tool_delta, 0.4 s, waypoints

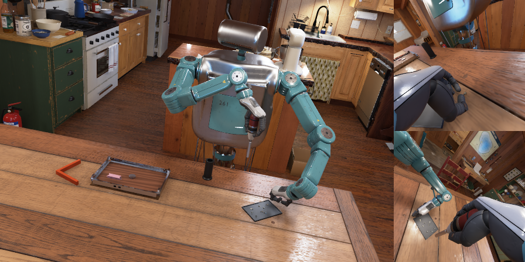R 291 565 1207, 0 100 -3, 70 -2 -71, 25, tips 15 24 124, 24 65 125, 6 64 125. L 484 906 1219, 21 94 27, 80 -1 -60, 2, tips 17 -34 107, 18 -60 108, 7 -43 75. Base. Camera 911, 5 44 90, 99 -12 0

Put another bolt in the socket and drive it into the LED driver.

R500500499500500500485t502534487i497486495m500486494 L502500505499500501499t500500500i500500500m500500500 B500500500
